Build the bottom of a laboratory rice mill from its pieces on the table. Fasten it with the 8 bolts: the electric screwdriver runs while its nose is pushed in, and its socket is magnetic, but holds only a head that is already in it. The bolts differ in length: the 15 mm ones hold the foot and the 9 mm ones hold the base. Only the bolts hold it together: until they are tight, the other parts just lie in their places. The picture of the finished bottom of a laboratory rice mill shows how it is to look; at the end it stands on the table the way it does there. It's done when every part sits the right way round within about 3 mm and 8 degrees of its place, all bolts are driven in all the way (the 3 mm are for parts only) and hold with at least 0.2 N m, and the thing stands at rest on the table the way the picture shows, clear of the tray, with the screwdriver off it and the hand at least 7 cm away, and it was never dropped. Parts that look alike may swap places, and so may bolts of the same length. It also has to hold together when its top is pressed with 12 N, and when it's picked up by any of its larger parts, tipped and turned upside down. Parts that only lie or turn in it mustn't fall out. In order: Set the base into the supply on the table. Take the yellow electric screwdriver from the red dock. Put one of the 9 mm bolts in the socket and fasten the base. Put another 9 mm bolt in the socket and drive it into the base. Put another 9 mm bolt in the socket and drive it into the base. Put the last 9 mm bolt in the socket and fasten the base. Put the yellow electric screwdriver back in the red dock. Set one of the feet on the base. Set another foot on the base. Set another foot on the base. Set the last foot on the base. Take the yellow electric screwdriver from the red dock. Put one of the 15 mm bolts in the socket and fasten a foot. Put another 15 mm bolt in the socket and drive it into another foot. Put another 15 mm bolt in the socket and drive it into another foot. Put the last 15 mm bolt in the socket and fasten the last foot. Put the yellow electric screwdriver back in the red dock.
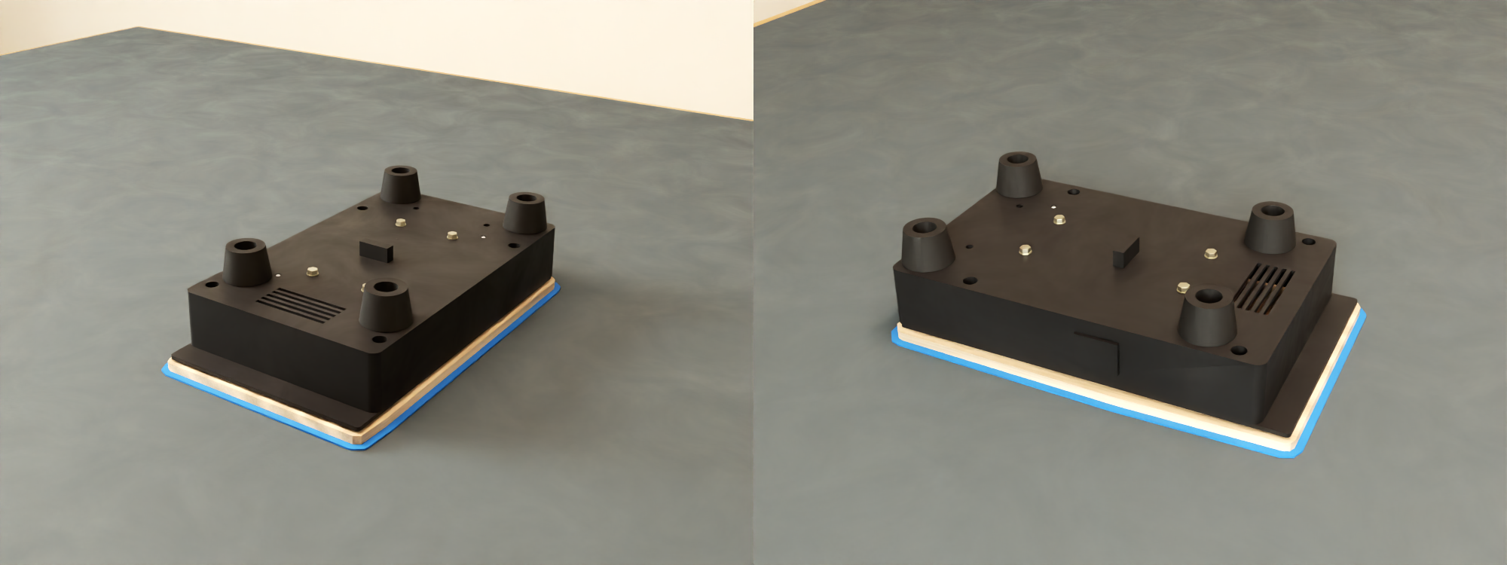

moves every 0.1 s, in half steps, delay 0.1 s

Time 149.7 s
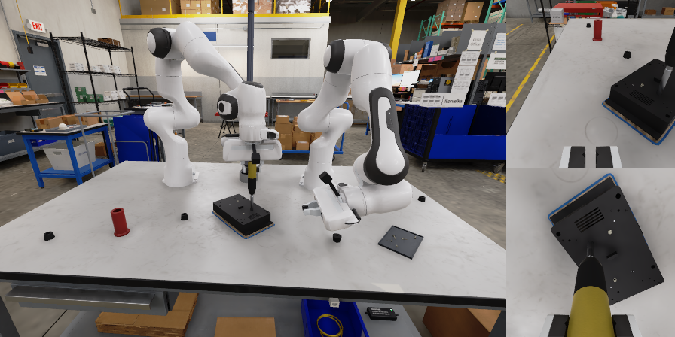C520 R499573440500600500401500490030e424463511 L537589402403522507507500600007e588478466

R498510501
hold
R498510501
hold
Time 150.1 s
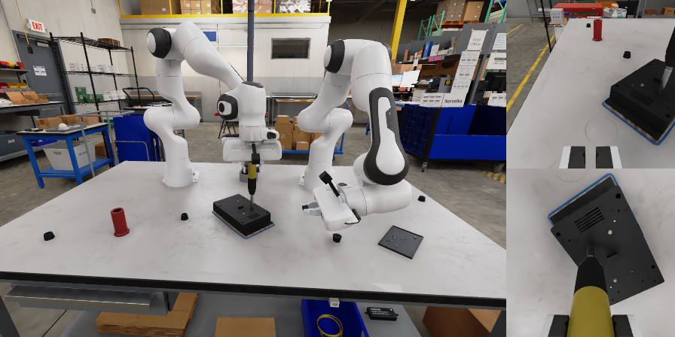C520 R499573440500600500401500490030e424463511 L537589402403522507507500600007e588478466

R498510501
hold
R498512501
R498510501500504500500
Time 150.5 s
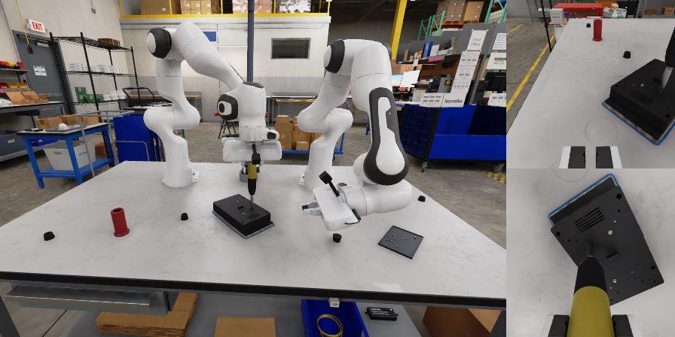C520 R499573441500600499401500489030e424463511 L537589402403522507507500600007e588478466

hold
hold
R498512501
hold
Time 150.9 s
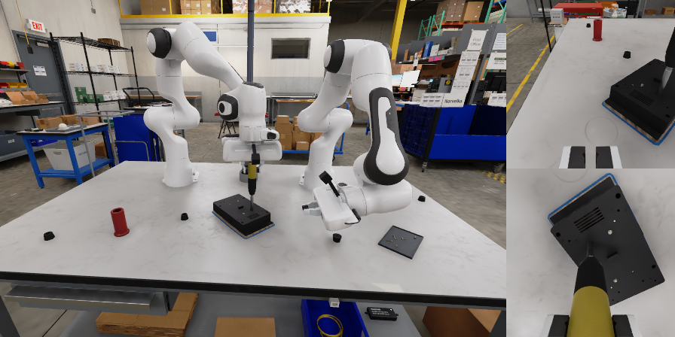C520 R499573440500600499400500490030e424463511 L537589402403522507507500600007e588478466

hold
hold
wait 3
L506500501500500497500
L516498500502500493500
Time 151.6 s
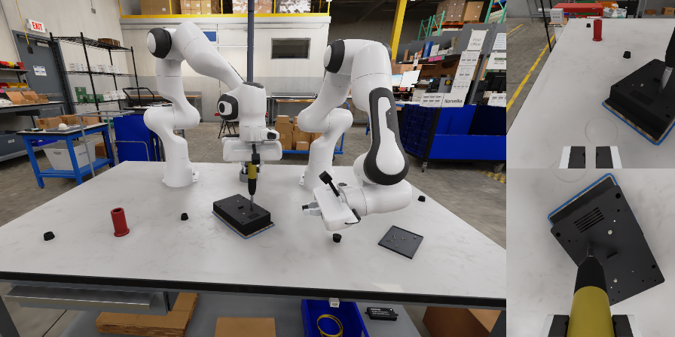C520 R499573440500600499400500490030e424463511 L537589402403522507507500600007e588478466

L528496500507498486500
L545494501513496479500
L567496502517492468500
L588498500520488458500
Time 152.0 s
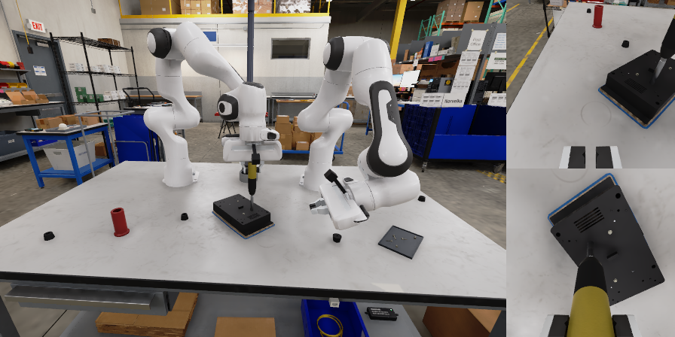C520 R499573440500600499400500490030e424463511 L545588403406534507505492600007e588475469

L602504501523486452500
L612512500523484450500
L614520499523482450500
L611522496522478448500
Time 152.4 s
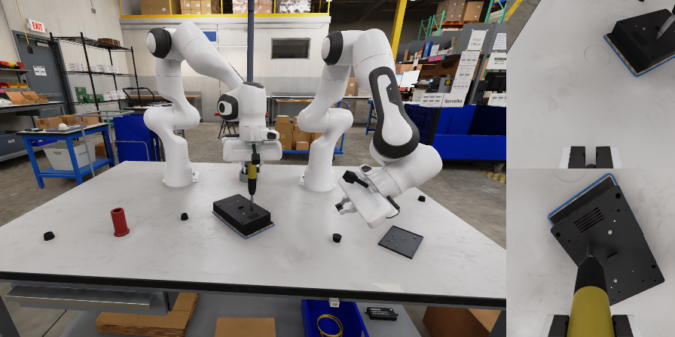C520 R499573440500600499400500490030e424463511 L567589403422562505488477597007e589469478

L608526496519476448500
L607528497516476448500
L607536500513474447500
L605542501511472447500
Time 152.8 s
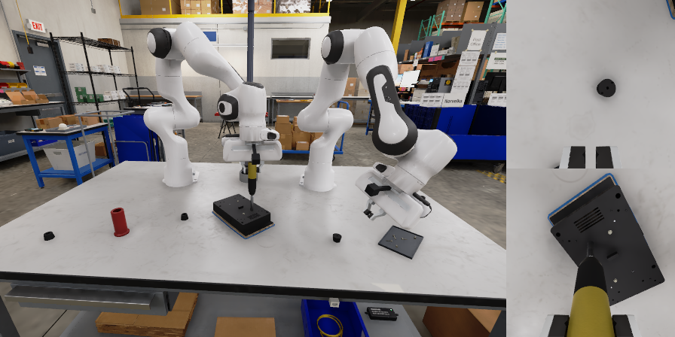C520 R499573440500600499400500490030e424463511 L590595402448585504462473588007e589468480

L598552502509470448500
L587562501506470451500
L571566501503474453500
L554562502501478460500
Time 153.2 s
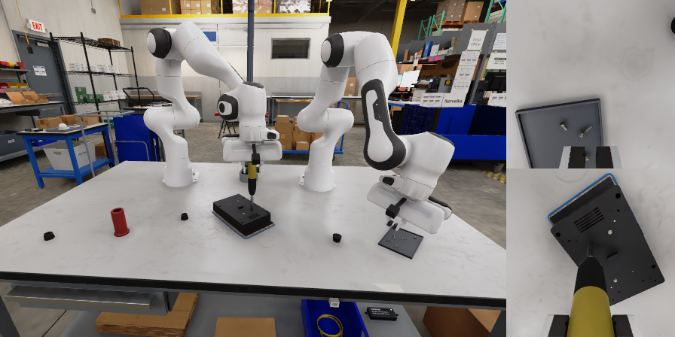C520 R499573440500600499400500490030e424463511 L609606402480598501436486576007e588470476

L536548499499484470500
R498510501 L521536501499488480500
L508524501500494487500
L503512500
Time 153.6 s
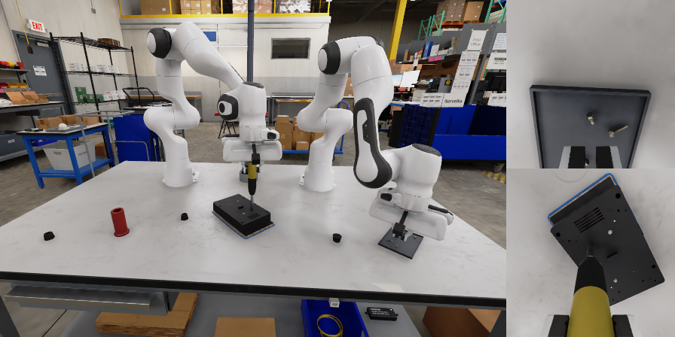C520 R499573440500600499400500490030e424463511 L616615402498600500426499567007e583476468

hold
hold
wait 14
L500500500500500500503
hold
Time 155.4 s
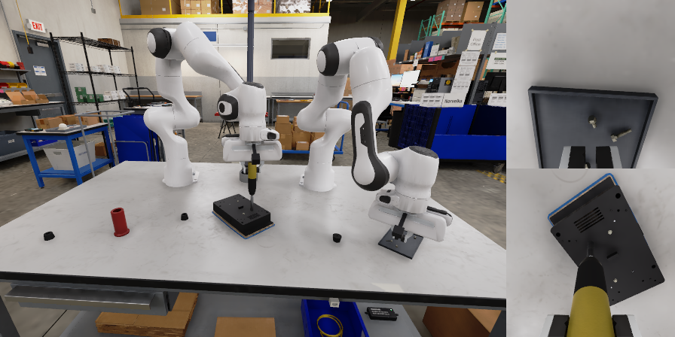C520 R499573440500600499400500490030e424463511 L616616402500600500426500568007e582477467

hold
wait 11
L500502500500498500500
L496508498500494500500
L492514496500492500500
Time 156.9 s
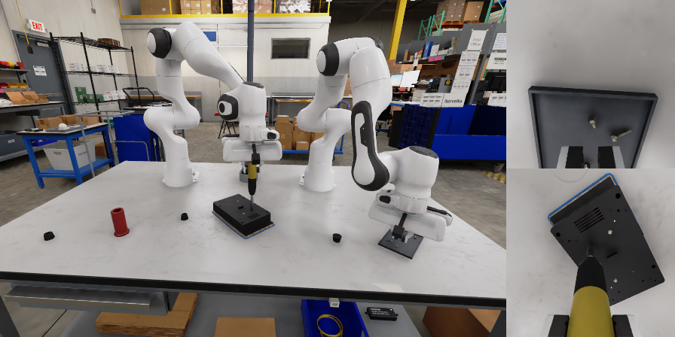C520 R499573440500600499400500490030e424463511 L616616402500600500426500567010e582477467

L489518493500492500500
L491516492500492500500
L493514495500494500500
L499512498
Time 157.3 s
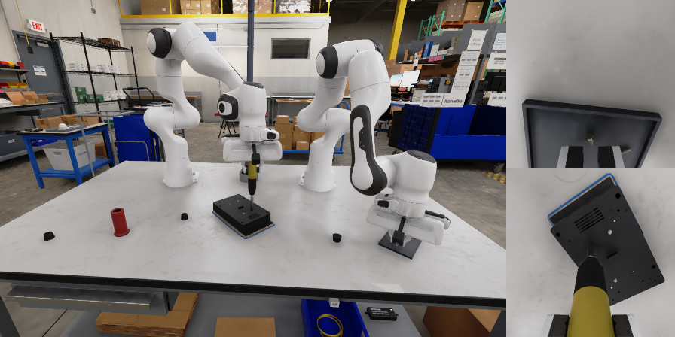C520 R499573440500600499400500490030e424463511 L615619401500600500422500563010e581480464

L501508502
L501504502
L500502500
L500504500
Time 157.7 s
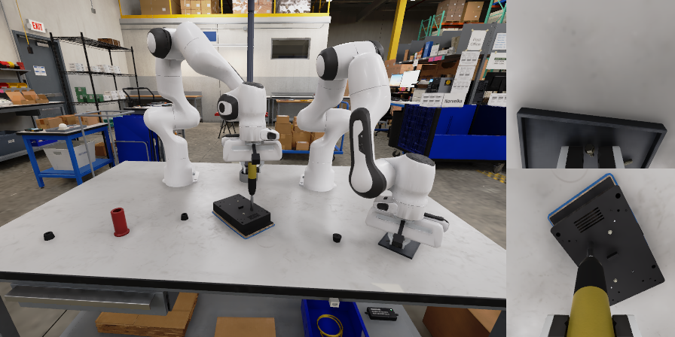C520 R499573440500600499400500490030e424463511 L614621401500600500421500562010e581481463

hold
hold
hold
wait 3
L498500501500500500490
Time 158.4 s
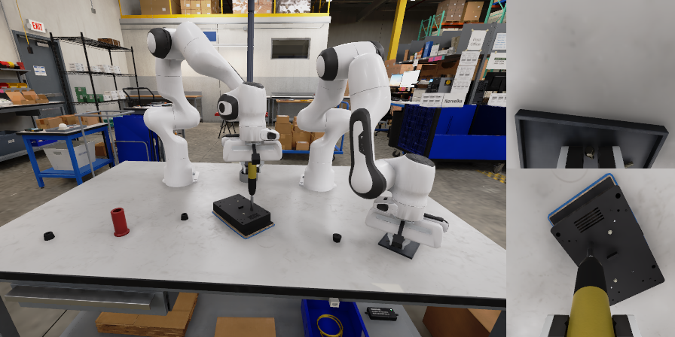C520 R499573440500600499400500490030e424463511 L614621401500600500421500562010e581481463

R498512501
hold
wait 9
L500500500500502500500
L502498499500508500500
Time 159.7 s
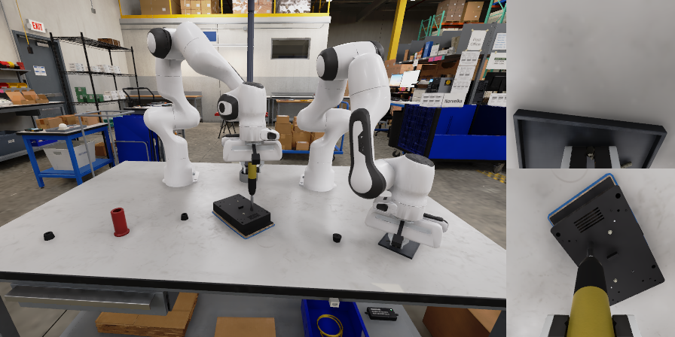C520 R499573440500600499400500490030e424463511 L614621401500600500421500562006e581481463

L502498499500514500500
L500498500500522500500
L498500501500530500500
L500500500500534500500
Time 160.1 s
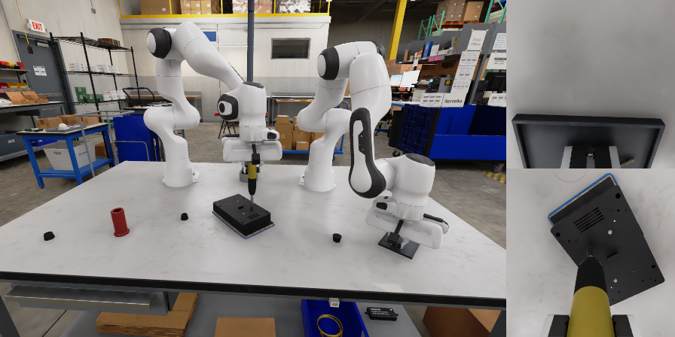C520 R499573440500600499400500490030e424463511 L614621401500600500430500572006e582481463

L500500500500530500500
L500500500500522500500
L500500500500514500500
L501502502
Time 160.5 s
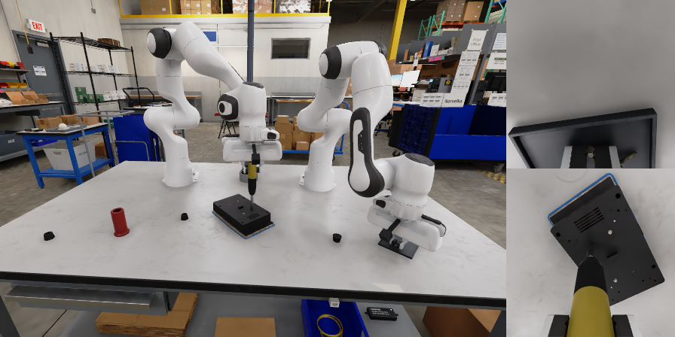C520 R499573440500600499400500490030e424463511 L614621401500600500446500584006e584480464

L500502500501502502500
L500500500
hold
hold
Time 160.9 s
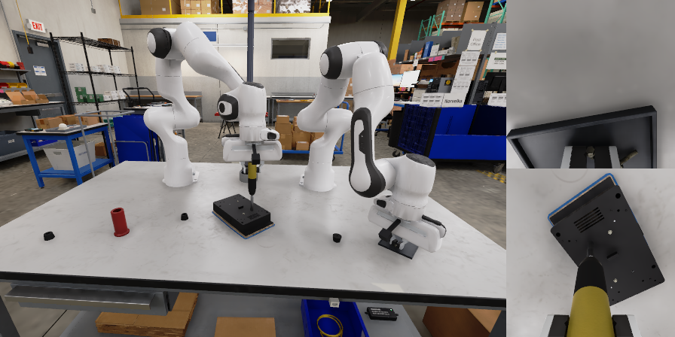C520 R499573440500600499400500490030e424463511 L614621401500600501447499585006e584480463

hold
L500500500500500500514
L500500500500500500504
hold
hold
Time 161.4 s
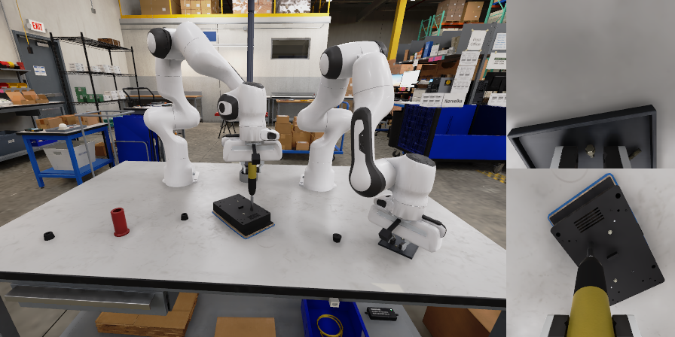C520 R499573440500600499400500490030e424463511 L614621401500600501447499585020e584480464

hold
L503500500
L505500503
L505500503
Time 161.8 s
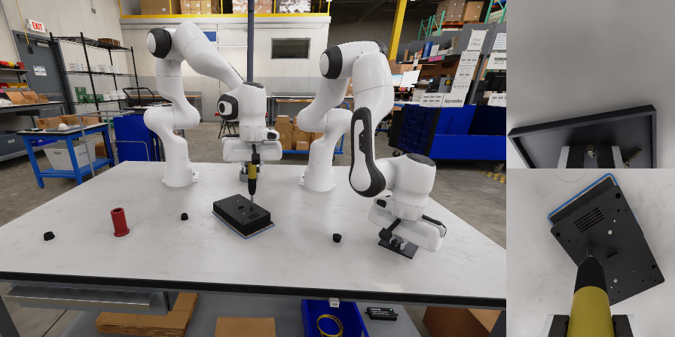C520 R499573440500600499400500490030e424463511 L615621401500600501447499585009e584480464

L505502503
L505502503
hold
R498510501 L503500503
